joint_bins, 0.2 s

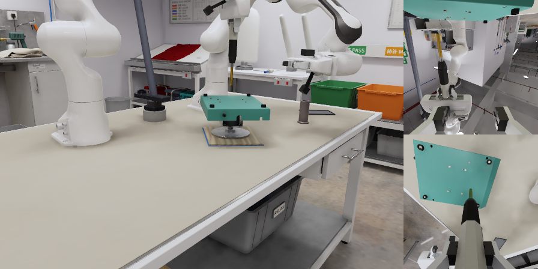R joints -15 -23 64 122 23 65 -18, 354 68 378, 5 6 -100, -83 56 0, 28. L joints -17 31 18 109 57 106 -141, 534 170 261, -55 -83 1, 83 -55 0, 55. Camera 1067 -962 345, -61 74 -28, 77 64 2

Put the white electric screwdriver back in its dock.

99 151 156 114 108 122 137 0 128 128 128 128 128 128 128 175
